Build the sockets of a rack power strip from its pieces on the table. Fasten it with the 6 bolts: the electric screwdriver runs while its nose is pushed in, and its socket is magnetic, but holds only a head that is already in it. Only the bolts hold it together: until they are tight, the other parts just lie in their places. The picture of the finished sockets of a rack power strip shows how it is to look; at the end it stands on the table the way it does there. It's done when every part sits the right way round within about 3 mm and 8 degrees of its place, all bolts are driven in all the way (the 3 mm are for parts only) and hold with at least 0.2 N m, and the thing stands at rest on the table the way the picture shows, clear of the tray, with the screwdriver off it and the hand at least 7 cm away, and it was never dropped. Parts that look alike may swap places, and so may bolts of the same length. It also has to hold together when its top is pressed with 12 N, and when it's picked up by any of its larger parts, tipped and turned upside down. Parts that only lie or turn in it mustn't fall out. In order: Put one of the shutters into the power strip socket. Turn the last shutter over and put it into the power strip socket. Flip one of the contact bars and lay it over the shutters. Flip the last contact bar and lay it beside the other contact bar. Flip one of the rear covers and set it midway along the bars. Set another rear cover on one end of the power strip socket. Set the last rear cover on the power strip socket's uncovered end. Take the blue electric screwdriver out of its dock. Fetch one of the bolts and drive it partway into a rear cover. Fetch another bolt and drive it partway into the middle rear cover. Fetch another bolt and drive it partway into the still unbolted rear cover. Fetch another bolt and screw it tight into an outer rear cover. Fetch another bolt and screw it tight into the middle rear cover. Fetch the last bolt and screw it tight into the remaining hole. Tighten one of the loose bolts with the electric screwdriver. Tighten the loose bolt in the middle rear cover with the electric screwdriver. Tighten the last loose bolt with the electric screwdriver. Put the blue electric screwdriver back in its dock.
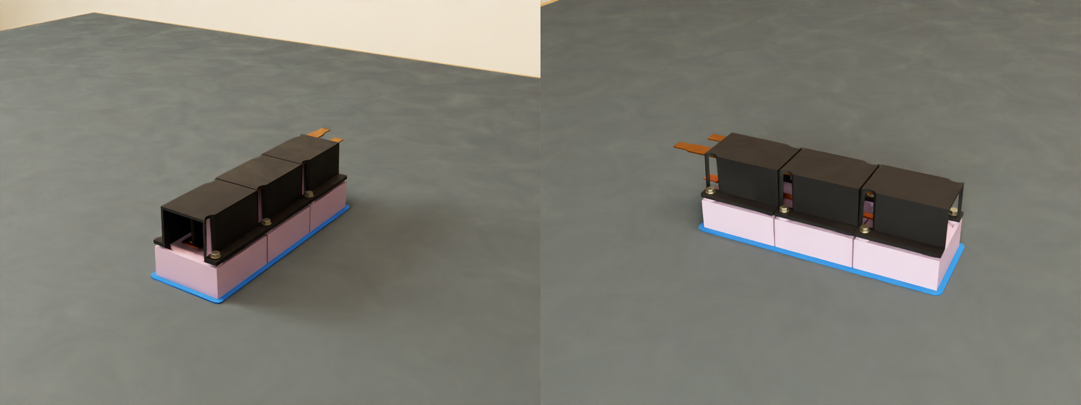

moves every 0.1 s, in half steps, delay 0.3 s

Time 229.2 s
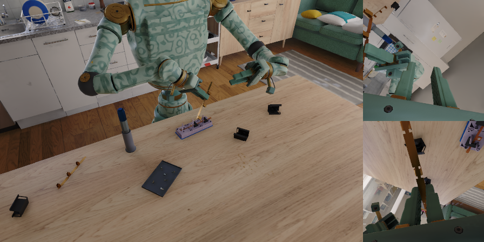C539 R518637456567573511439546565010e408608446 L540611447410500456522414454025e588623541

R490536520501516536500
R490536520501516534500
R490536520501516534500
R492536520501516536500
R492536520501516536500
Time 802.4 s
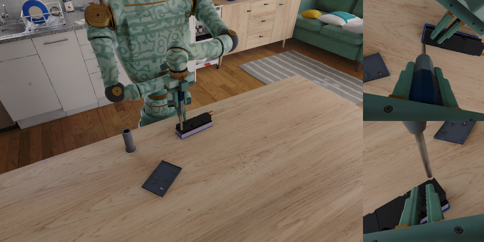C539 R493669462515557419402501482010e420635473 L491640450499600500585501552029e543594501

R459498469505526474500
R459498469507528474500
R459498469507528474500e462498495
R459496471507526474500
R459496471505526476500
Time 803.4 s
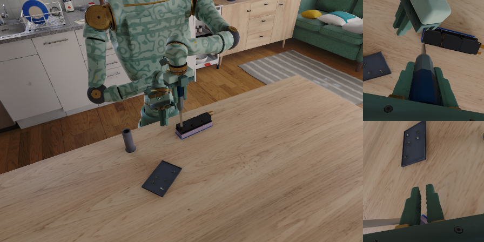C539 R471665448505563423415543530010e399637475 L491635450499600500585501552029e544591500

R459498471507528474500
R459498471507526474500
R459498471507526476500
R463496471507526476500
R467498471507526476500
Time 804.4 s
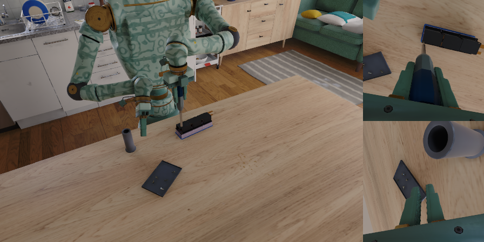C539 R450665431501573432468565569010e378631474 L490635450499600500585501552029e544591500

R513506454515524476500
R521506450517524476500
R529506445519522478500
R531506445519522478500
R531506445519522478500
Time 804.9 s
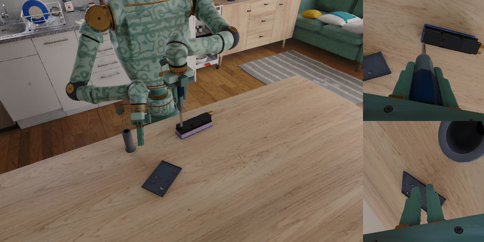C539 R450666419503581441500559581010e379629472 L490636450499600500585501552029e544591500

R533506447519522478500
R535506447519522478500
R537506447517522478500
R535504445517522478500
R535502445519522478500
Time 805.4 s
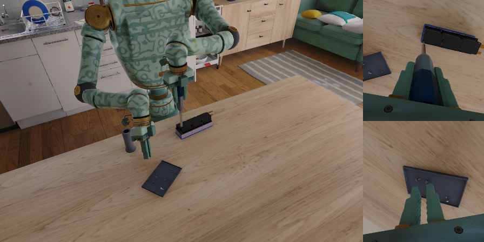C539 R459669404510590457529539587010e391629465 L490636450499600500585501552029e544591500

R535502445519522476500
R535504443517522476500
R535506443517522478500
R531510453516518482500
R517518476508510490500
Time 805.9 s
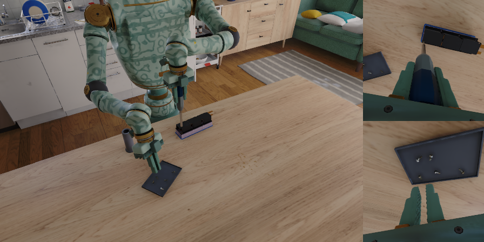C539 R468671389522593471553514584010e405624458 L491636450499600500585501552029e544591500

R504520492502504496500
R500512498
hold
hold
hold
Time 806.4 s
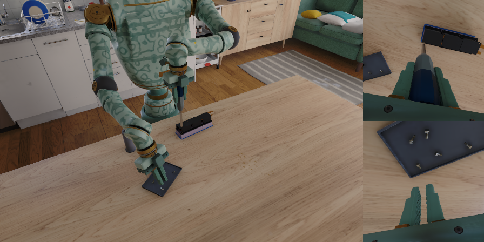C539 R474675380530593477563499578010e417617453 L490636450499600500585501552029e544591500

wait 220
R498500502
R498510502500502500500
R498524502
R498536502500502500500
R498542502498502500500
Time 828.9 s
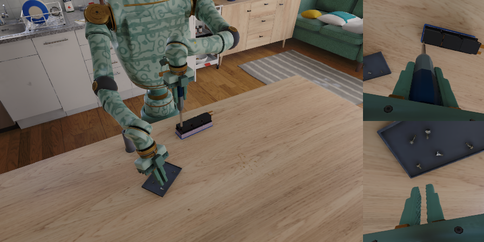C539 R473676380529593477563500578010e418617453 L491636450499600500585501552029e544591500

R500536502
R500524502500502500500
R498514502
R500508502
hold
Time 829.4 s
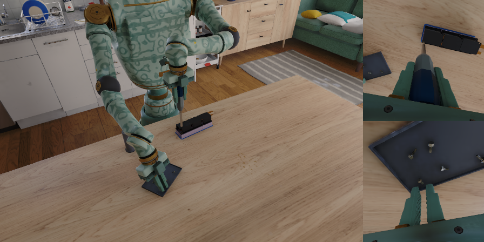C539 R473685381529593476564500576010e420617454 L491636450499600500585501552029e544591500

hold
R500498500500500500503
hold
R500498500500500500495
hold
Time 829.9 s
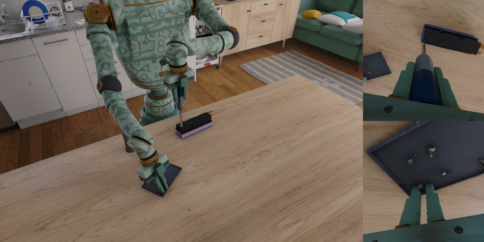C539 R473687381529593476565500576010e422617454 L491636450499600500585501552029e544591500

hold
hold
R498500502500500500494
hold
hold
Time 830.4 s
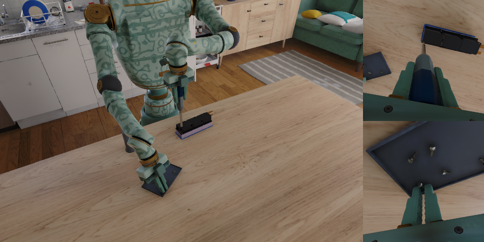C539 R473687380529593476565500576006e422617454 L491636450499600500585501552029e544591500

hold
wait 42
R500496502 L500496502
R500482502 L502490506
R500464502 L506482510
R502446514508504498500 L510472514
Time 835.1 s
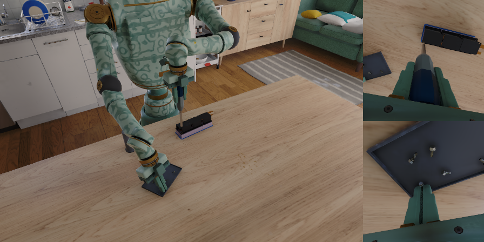C539 R473687381529593476565500576002e422617454 L491636450499600500585501552029e544591500

R507442528518510496500 L514466518
R513458540526516495500 L514462518
R515476548530518495500 L514464518
R517486552532518495500 L514464516
R517490554532518495500 L516466516
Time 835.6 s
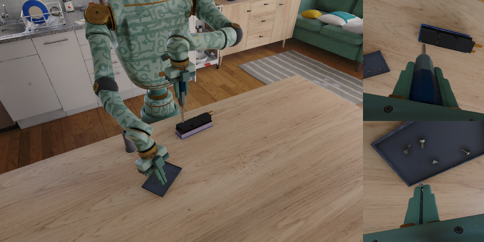C539 R474677384529594480567494574002e418618454 L493630453499600500586501552029e548587501

R519490556532520497500 L516466518
R521488556534520497500e510498502 L514470518
R521488556534518499500 L508488512
R517490554534518501500 L504502504
R517490552532518501500
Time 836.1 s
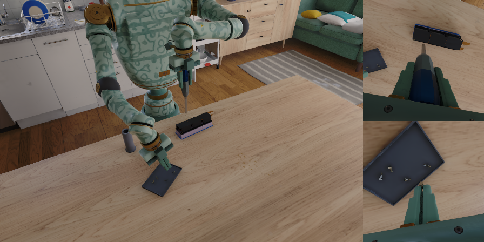C539 R478673397531595501579473556002e420619456 L497621457499600500585501552029e554580502

R517490554534518501500 L500500500
R517490554534518503500
R517490552532518505500
R517488552532518507500
R517488552534516509500
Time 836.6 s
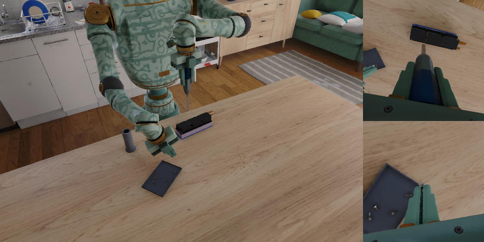C539 R483670411533591524586460531002e423620457 L498621458499600501585501552029e555579503

R515488552534516509500
R515488552532516509500
R515488550532514511500
R515486550532514511500
R515486550530512513500
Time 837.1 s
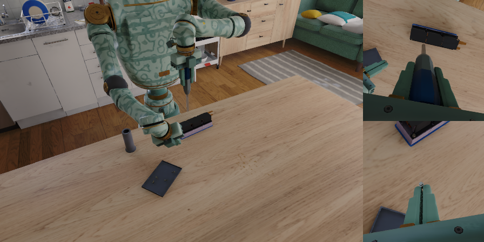C539 R487667425533583546592461504002e427619458 L498621458499600500585501552029e555579503

R515486552532512515500
R515486552532512515500
R515486550530512515500
R513488548530510515500
R515490550530510515500
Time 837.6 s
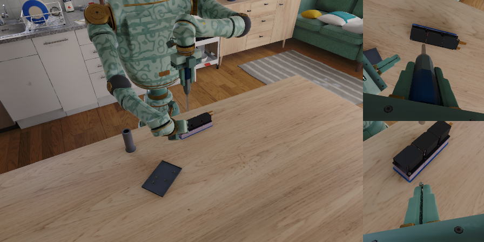C539 R492664439530570564595475482002e430619459 L498621458499600500585501552029e555579503

R517498556526508513500
R517508558520506512500
R513514546
R507514530
R502506514
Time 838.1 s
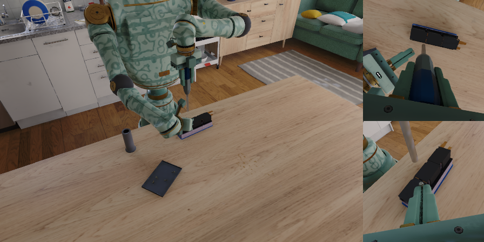C539 R496662452528555579595496469002e433620461 L498621458499600500585501552029e555579503

R500502504
hold
hold
hold
hold
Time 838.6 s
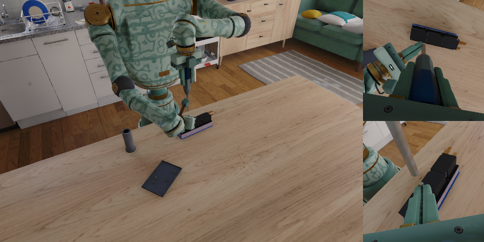C539 R498664459528552581595500468002e432624464 L498621458499600500585501552029e555579503

R500498500502500500500
hold
hold
hold
hold
R500500502
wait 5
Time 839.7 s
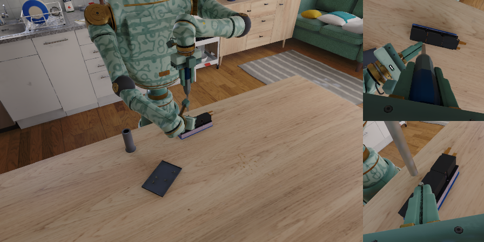C539 R498664459528551581595500468002e433623464 L498621458499600500585501552029e555579503

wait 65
L500500500500502500500
L500508498500508500500e496518500
L502516498500512500500
L502520498500512500500
L500516498500510500500
L498512500
hold
L500500502
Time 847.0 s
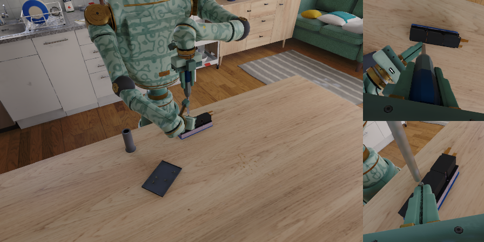C539 R498664459528551581595500468002e433623464 L499624458499600501589501546029e555584503

R500496500
hold
hold
hold
hold
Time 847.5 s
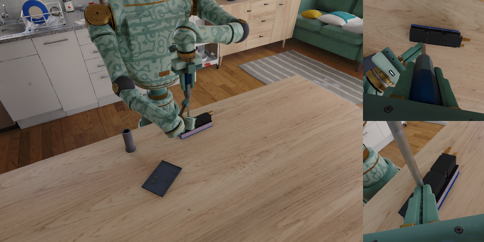C539 R498664459528552581595500468002e433623464 L498626458499600501590501544029e554585504

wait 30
L502500500500506498500
L504498498500514498500
L504498498500520500500
L502498502500524500500
L500498504498524498500
L498498502500522498500
L498496500500522498500
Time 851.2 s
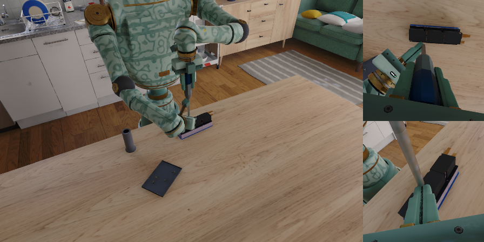C539 R498664459528552581595500468002e433623464 L499626457499600501594501535029e554586504

L500496500500524498500
L500496500500512500500
L502496500500492500500
L500496502500476498500
L500494502500468498500
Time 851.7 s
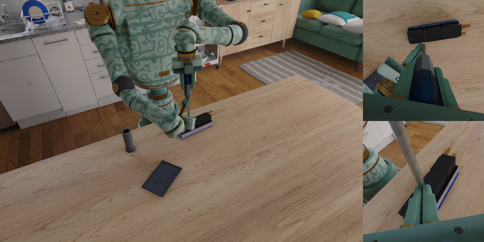C539 R498664459528551581595500467002e433623464 L498626458499600500599501514029e553588504

L500494502500468498500e500492498
L500496500500468498500
L500496500500478498500
L500496502500496498500
L500498502500506500500
